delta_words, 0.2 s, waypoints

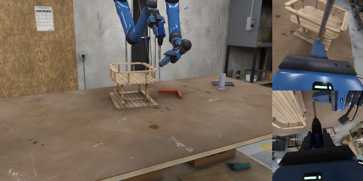R 143 45 1407, 23 79 -57, 93 0 37, 36. L 156 220 1414, -74 48 -48, -55 0 84, 2. Base. Camera 406, 0 26 96, 100 0 0

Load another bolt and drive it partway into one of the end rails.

R up 1 away 1 tipaway 0 close 36 L up 5 away 1 tipaway 0 close 1 B500500500
